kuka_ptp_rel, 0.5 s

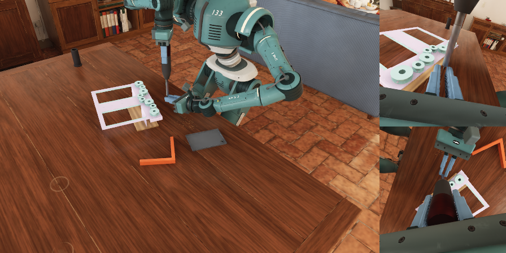R joints 105 1 -81 80 -77 101 -51, 408 75 1057, -1 0 -100, 73 68 0, 38. L joints 64 62 -97 111 -7 27 -115, 406 86 872, 17 -96 -23, -98 -17 0, 10. Torso joints 345. Base. Camera 1015 897 1554, -52 -57 -64, -75 66 2

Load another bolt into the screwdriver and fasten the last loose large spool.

R: PTP_REL {A1 1.38, A2 -0.81, A3 -0.96, A4 -3.50, A5 0.76, A6 -0.04, A7 14.07}
R: GRIP(27.8)
L: PTP_REL {A1 3.76, A2 2.29, A3 -2.35, A4 -1.12, A5 -2.97, A6 2.28, A7 4.28}
L: GRIP(17.6)
